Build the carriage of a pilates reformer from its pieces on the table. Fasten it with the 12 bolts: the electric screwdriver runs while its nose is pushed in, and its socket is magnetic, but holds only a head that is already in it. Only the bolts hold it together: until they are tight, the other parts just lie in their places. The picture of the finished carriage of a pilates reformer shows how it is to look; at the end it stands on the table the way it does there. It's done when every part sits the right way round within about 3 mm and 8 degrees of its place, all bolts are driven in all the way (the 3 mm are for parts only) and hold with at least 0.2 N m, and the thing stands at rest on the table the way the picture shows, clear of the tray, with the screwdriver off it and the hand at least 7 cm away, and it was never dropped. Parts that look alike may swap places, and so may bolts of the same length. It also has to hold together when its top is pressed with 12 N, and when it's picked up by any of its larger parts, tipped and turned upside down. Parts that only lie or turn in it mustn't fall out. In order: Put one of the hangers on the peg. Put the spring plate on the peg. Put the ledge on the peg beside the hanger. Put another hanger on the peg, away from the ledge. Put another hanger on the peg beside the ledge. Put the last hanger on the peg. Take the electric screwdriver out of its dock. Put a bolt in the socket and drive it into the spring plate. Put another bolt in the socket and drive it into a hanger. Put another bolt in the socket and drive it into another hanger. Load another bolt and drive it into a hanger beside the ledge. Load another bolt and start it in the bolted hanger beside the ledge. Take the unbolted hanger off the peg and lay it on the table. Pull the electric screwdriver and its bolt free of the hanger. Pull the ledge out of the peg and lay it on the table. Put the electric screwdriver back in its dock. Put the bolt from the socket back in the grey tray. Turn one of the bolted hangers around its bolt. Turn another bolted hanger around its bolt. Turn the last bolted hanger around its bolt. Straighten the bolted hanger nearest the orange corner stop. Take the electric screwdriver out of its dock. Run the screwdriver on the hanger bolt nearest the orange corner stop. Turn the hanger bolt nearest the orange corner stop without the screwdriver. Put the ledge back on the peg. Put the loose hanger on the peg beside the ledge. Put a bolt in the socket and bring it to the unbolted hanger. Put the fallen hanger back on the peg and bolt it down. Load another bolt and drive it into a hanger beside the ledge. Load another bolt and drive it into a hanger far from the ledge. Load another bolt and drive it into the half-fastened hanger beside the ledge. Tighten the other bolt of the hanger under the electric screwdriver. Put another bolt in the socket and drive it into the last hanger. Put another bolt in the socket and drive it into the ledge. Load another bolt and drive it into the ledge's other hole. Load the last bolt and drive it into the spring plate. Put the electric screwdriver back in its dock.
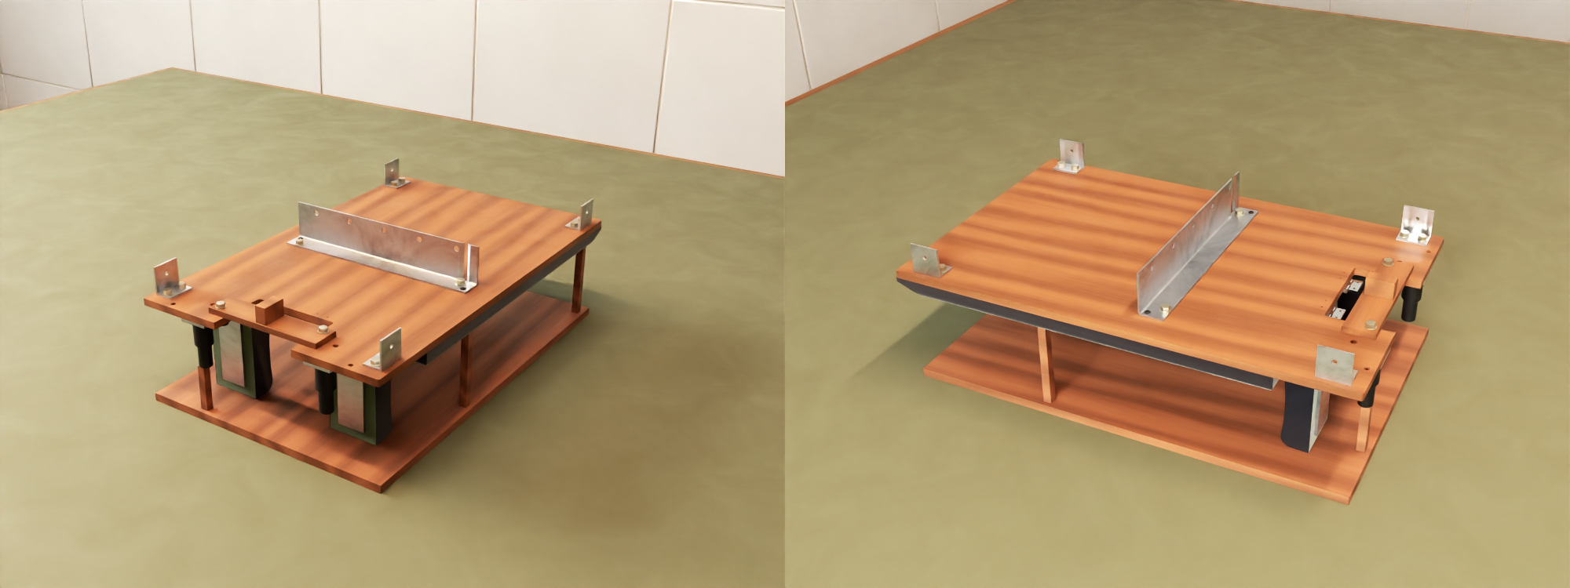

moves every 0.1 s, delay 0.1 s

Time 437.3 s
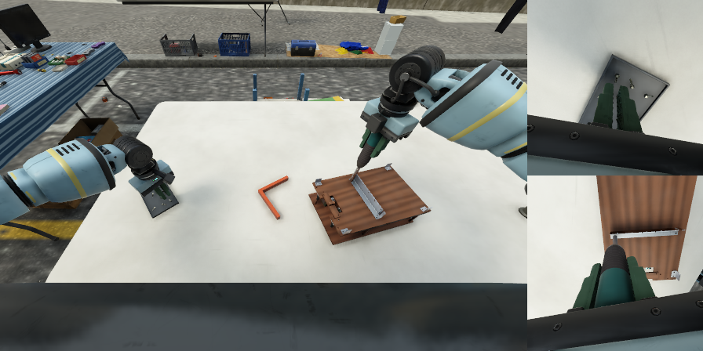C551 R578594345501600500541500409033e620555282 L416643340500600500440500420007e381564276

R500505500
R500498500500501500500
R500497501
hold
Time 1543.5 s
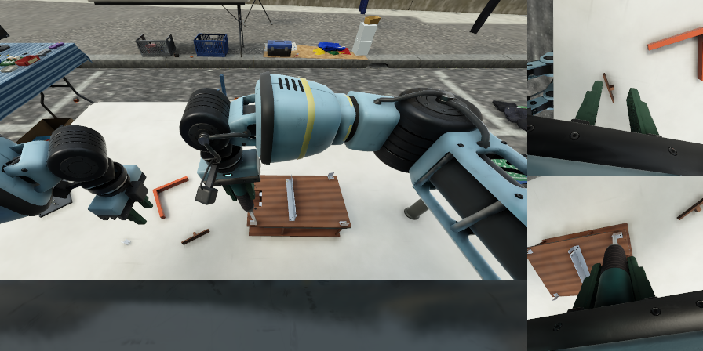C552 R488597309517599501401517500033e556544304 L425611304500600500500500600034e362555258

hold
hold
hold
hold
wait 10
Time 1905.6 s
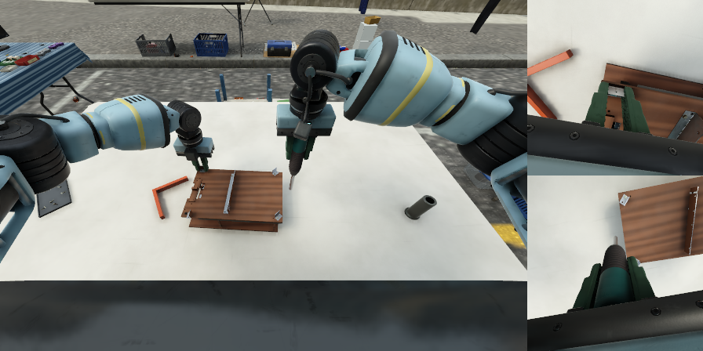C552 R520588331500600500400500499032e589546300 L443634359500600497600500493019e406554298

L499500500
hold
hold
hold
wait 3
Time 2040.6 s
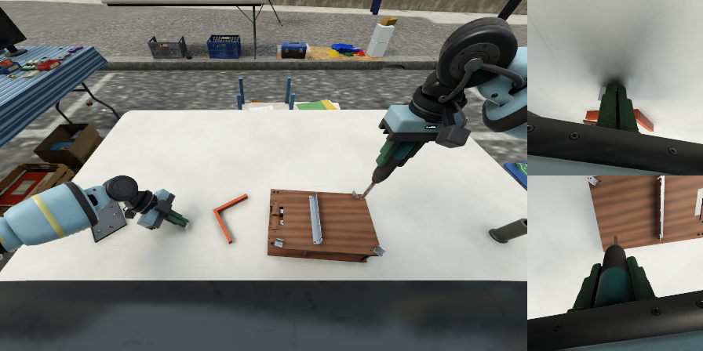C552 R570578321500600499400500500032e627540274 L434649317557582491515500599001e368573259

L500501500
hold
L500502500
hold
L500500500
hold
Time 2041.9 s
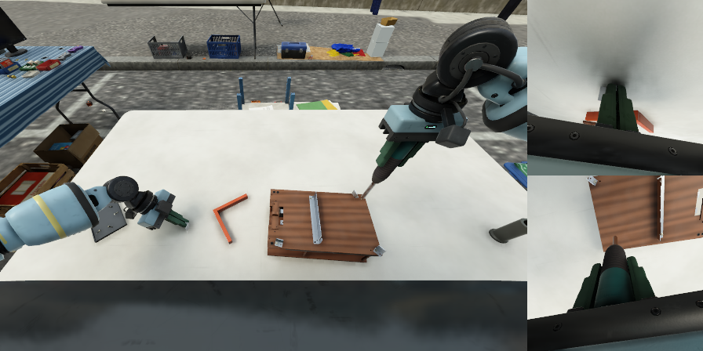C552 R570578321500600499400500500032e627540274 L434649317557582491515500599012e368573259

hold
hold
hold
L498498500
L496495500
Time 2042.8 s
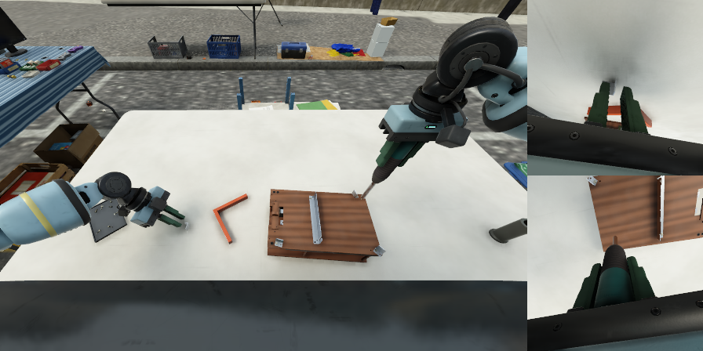C552 R570578321500600499400500500032e627540274 L430643317557582491515500599016e366570258

L493489501
L496494501
L498497500
L498498500
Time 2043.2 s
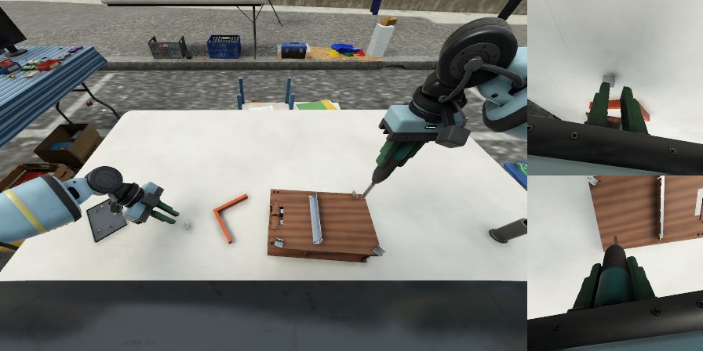C552 R570578321500600499400500500032e627540274 L428640317557582491515500599016e365569257

hold
hold
hold
hold
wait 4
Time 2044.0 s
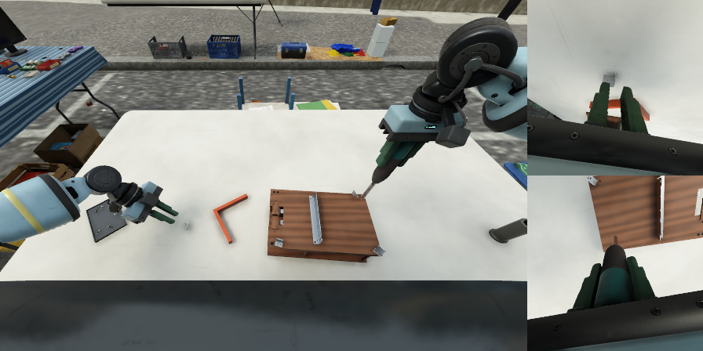C552 R570578321500600499400500500032e627540274 L427640317557582491515500599016e364568257

hold
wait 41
L501500499500498501500
L502500498500495502500
L503500496499490503500
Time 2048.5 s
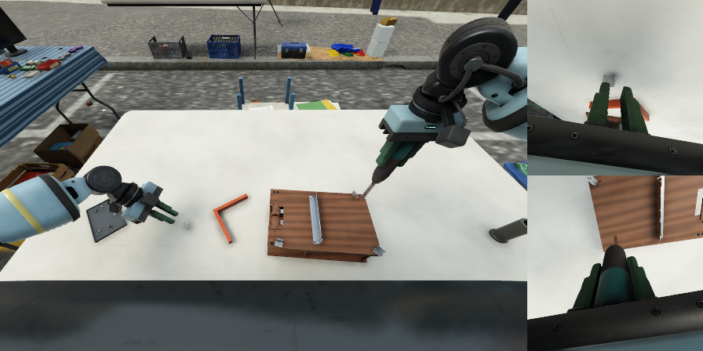C552 R570578321500600499400500500032e627540274 L428640317556582492513500599016e364568256

L504500495498485505500
L504501495498478506500
L504501494498472507500
L505500493499469506500
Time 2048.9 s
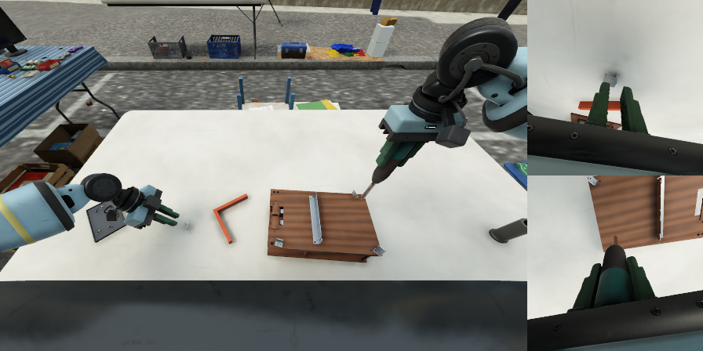C552 R570578321500600499400500500032e627540274 L429640315548587507481503598016e361565252

L505499495500468505500
L504500495500468504500e498508486
L503500495501467502500e500517483
L503501495502466501500e502520483
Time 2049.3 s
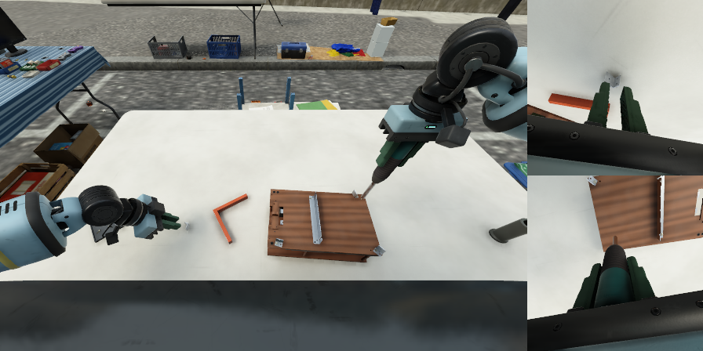C552 R570578321500600499400500500032e627540274 L431640313536590525443500582016e360568245

L503500495504465500500
L504499496505465498500
L504501495506466497500
L505502495507471496500
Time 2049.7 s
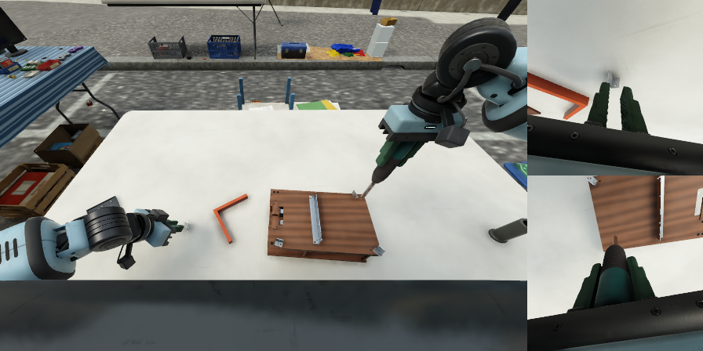C552 R570578321500600499400500500032e627541274 L432641311519587544410498543016e362576241

L506505496506478496500
L505507498504486498500
L504507501502493499500
L502506503
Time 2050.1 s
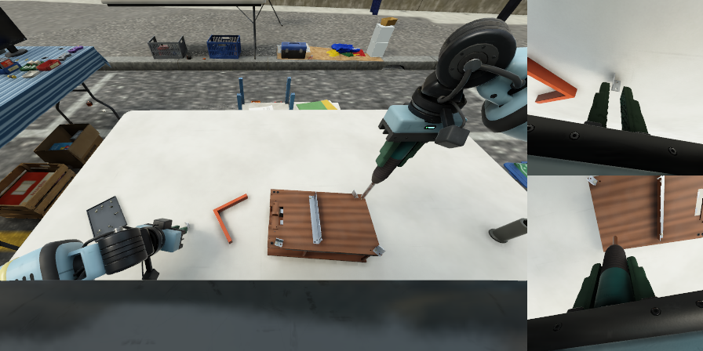C552 R570578321500600499400500500032e627540274 L435643310508583555401500515016e366584239

L500504502
L500502501
hold
hold
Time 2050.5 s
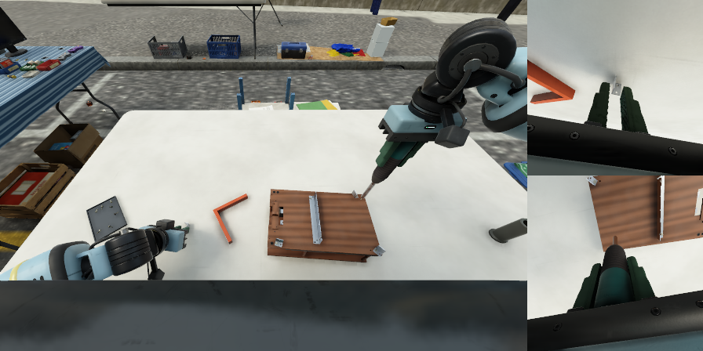C552 R570578321500600499400500500032e627540274 L435644310508583555401500515016e366585239

hold
hold
hold
hold
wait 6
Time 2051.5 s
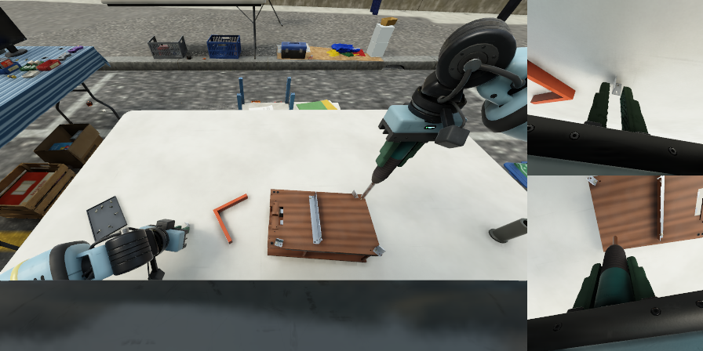C552 R570578321500600499400500500032e627540274 L435644310508583555401500515016e366585239

hold
hold
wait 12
L500501501
L501503502
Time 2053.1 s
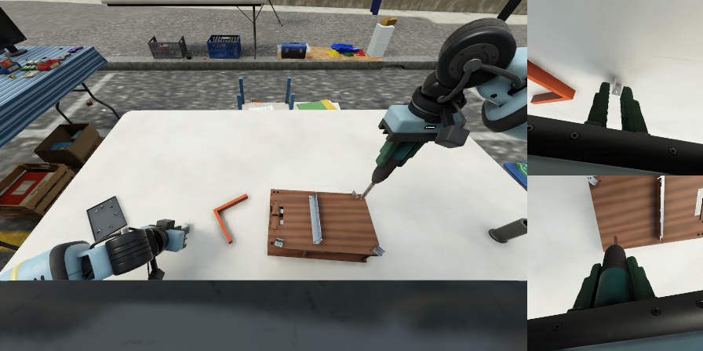C552 R570578321500600499400500500032e627540274 L435644310508583555401500515016e366585239

L501505504
L501507505
L501509506
L501509505
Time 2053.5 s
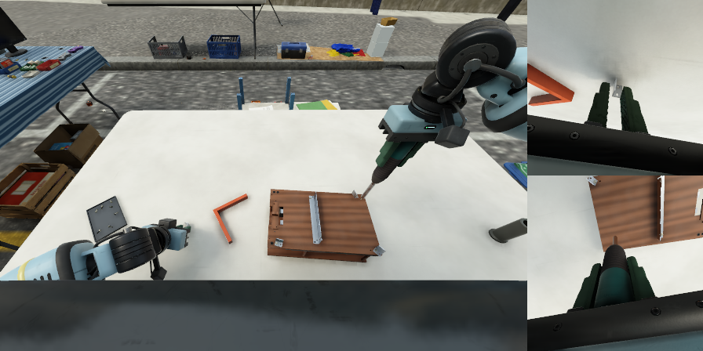C552 R570578321500600499400500500032e627540274 L435647312508583555401500515016e368587240

L501506504
L500503503
hold
L500501500
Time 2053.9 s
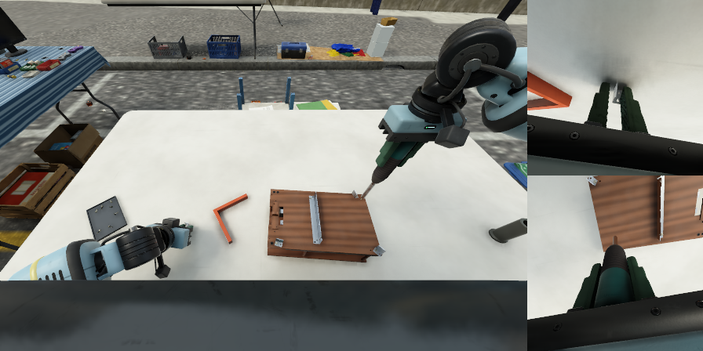C552 R570578321500600499400500500032e627540274 L436649314508583555401500515016e369588240

L500500500500501500484
hold
hold
hold
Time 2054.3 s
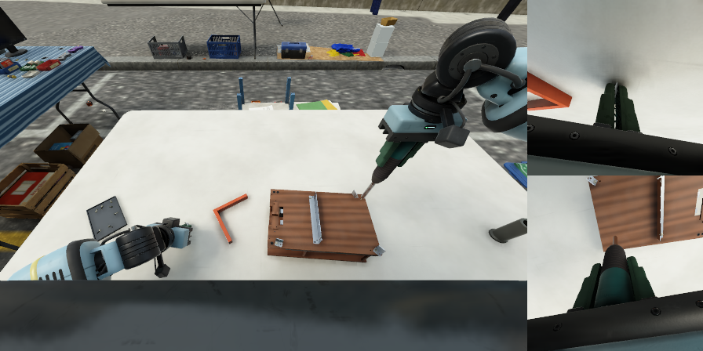C552 R570578321500600499400500500032e627540274 L436649314509583555401500516000e369588240

hold
hold
hold
hold
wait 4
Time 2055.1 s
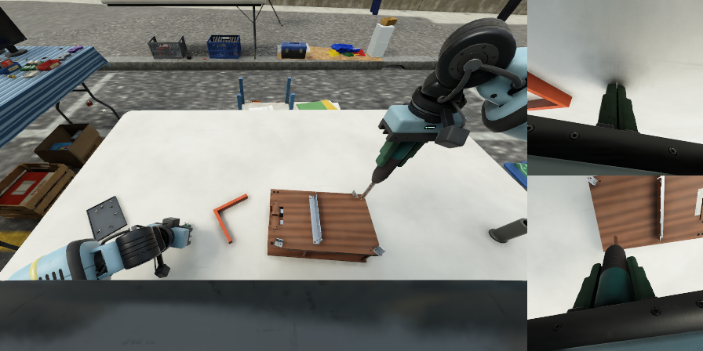C552 R570578321500600499400500500032e627540274 L436649314509583555401500516000e369588240

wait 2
L500496499
L501490499500499500500
L503481501500498499500
L508475503499498496500
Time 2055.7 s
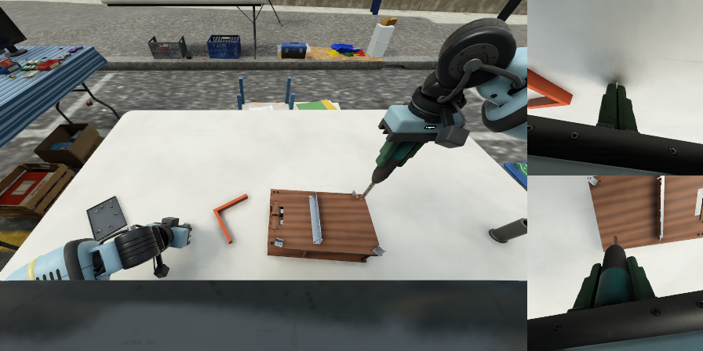C552 R570578321500600499400500500032e627540274 L436645314509583555401501514000e368587241

L518474507496494489500
L529476511493489482500
L536482512490486478500
L538486513488485477500
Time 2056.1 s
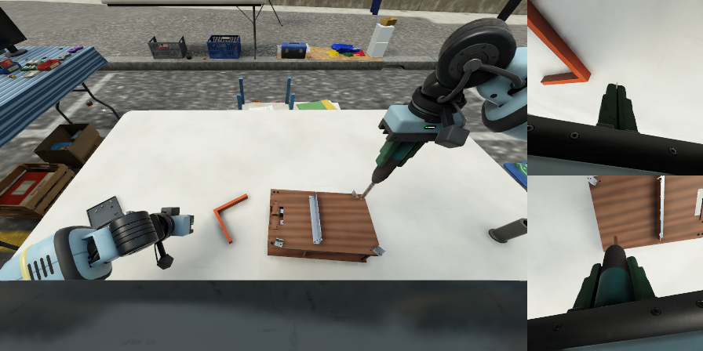C552 R570578321500600499400500500032e627540274 L445636317519584551402520503000e372590247

L537489513486485476500
L536490513485484476500
L534491512483484477500
L533490511481484478500e523513516
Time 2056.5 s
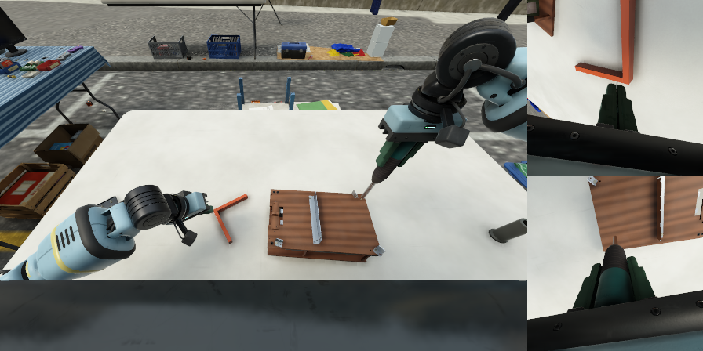C552 R570578321500600499400500500032e627540274 L461631322538584539418550473000e383598253

L533490510480484479500
L533490510479485479500
L532490510478485480500
L532489510477485482500
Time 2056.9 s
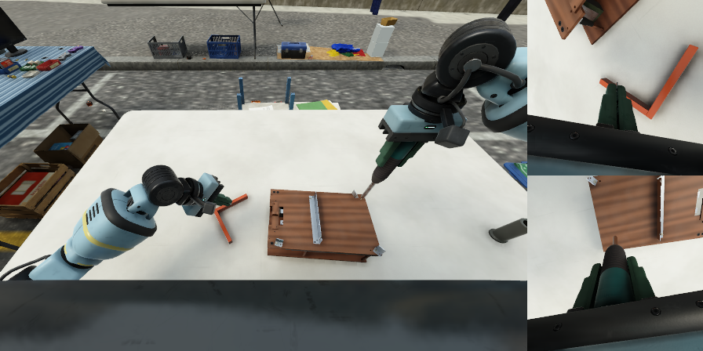C552 R570578321500600499400500500032e627540274 L475627327557579524446558439000e395604260

L533489510475486483500
L533489510475487484500
L534489511474488486500
L535488513474489487500
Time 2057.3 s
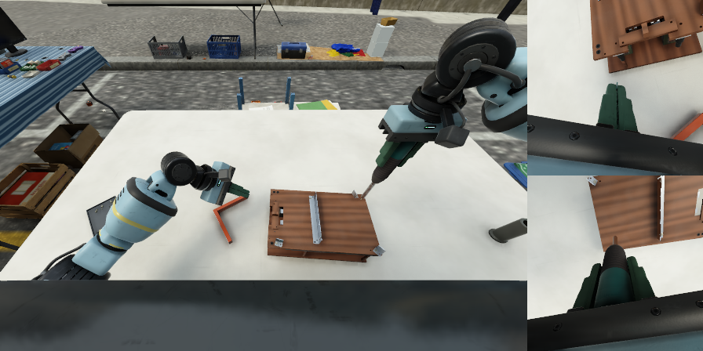C552 R570578321500600499400500500032e627540274 L490622331572569510474540412000e409607267

L536488513475491489500
L536490513477492491500
L531497511482494493500
L523505508488496496500
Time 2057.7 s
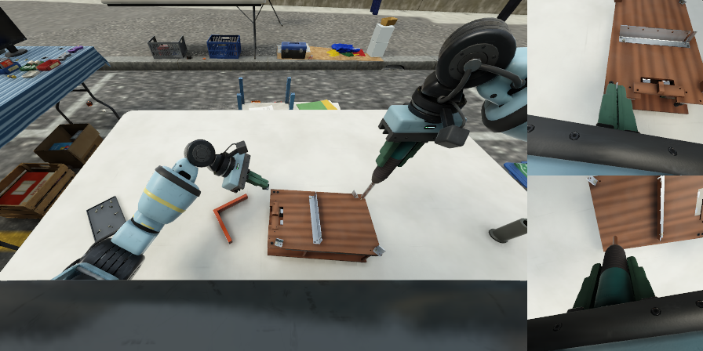C552 R570578321500600499400500500032e627540274 L505618337581558496490508401000e424605275

L513508505
L504507502
L500506500500500500500
L499504500
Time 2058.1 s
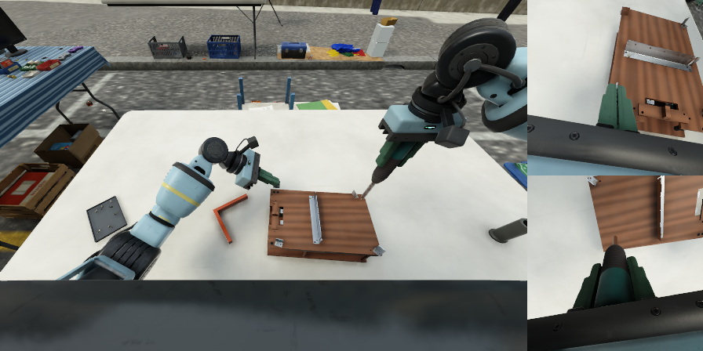C552 R570578321500600499400500500032e627540274 L510621338583556494492500400000e427605276

hold
hold
hold
hold
hold
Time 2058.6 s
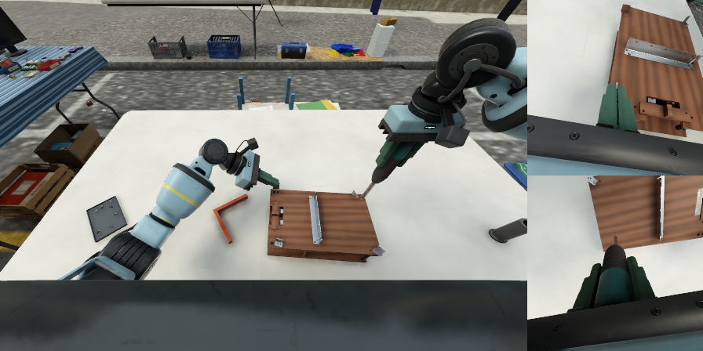C552 R570578321500600499400500500032e627540274 L510621338583556493492500400000e427605276

hold
hold
hold
hold
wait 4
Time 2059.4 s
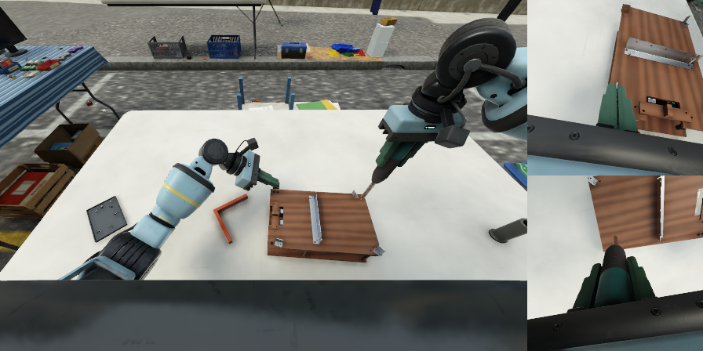C552 R570578321500600499400500500032e627540274 L510621338583556493492500400000e427605276

hold
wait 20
L500501500
L500503500
L500506500
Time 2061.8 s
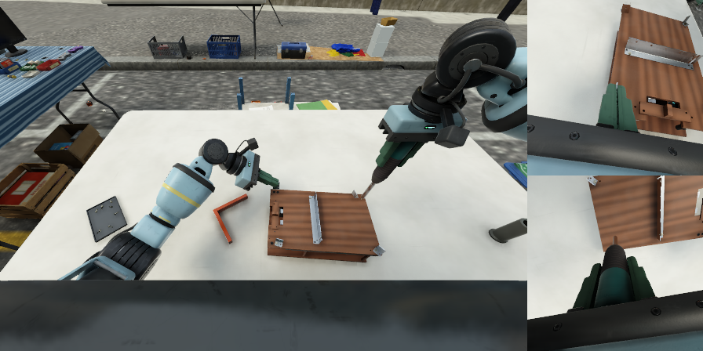C552 R570578321500600499400500500032e627540274 L510622339583556494492500400000e427605276

L500508500
L500509500501499500500
L500509500
L500508500
